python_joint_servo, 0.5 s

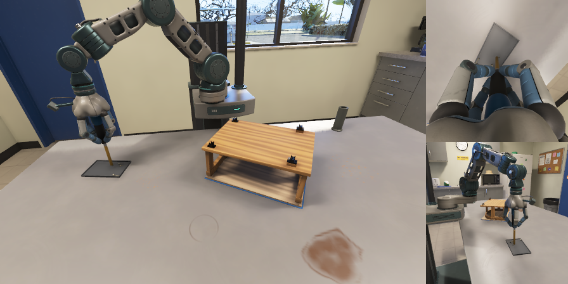R joints 10 60 36 86 0 58 136, 375 -447 130, 0 -1 -100, -89 45 0, 17, tips 0 -18 155, 19 0 155, 0 18 155, -18 0 155. Torso joints 567. Base. Camera 1024 -125 448, -86 10 -51, 14 99 -4
arm.servo_j([0.172, 1.048, 0.621, 1.502, 0.003, 1.014, 2.380])
arm.gripper.move(0.017)
arm.move_thumb(0.000, -0.018, 0.155)
arm.move_index(0.019, 0.000, 0.155)
arm.move_middle(0.000, 0.018, 0.155)
arm.move_ring(-0.018, 0.000, 0.155)
torso.move(0.567)
base.move(0.000, 0.000, 0.000)

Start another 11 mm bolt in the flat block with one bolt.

arm.servo_j([0.207, 1.013, 0.639, 1.476, -0.006, 1.027, 2.218])
arm.gripper.move(0.002)
arm.move_thumb(0.000, 0.001, 0.144)
arm.move_index(-0.013, -0.003, 0.132)
arm.move_middle(0.002, -0.013, 0.133)
arm.move_ring(0.017, -0.002, 0.129)
